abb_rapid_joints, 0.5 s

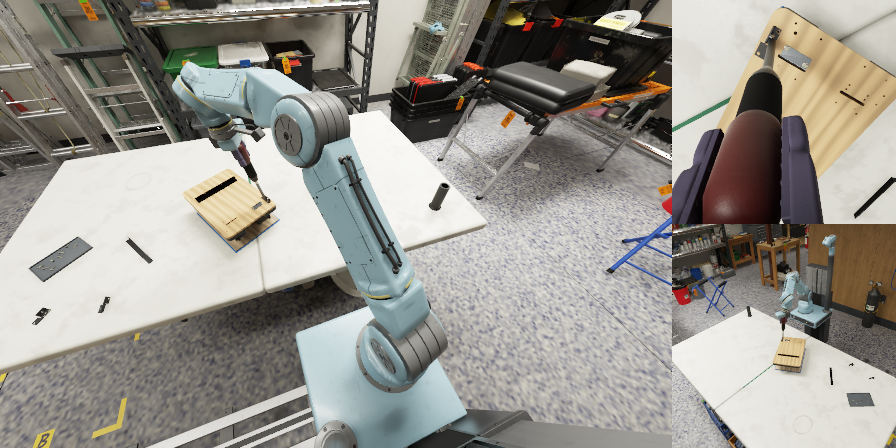R joints -14 40 22 62 -53 103 -68, 610 228 282, -1 -15 -99, -94 32 -4, 34. Torso joints 452. Base. Camera 11 159 673, 59 -21 -78, -34 -94 0
MoveAbsJ [-13.9,40.1,22.2,62.3,-53.3,102.9,-68.2], vmax, fine, tool0;
g_MoveTo 33.8;
Set_torso [452.0];
Set_base [0.0,0.0,0.0];

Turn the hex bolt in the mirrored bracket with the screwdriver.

MoveAbsJ [-15.0,40.3,20.5,61.7,-51.0,101.6,-56.1], vmax, fine, tool0;
g_MoveTo 25.0;
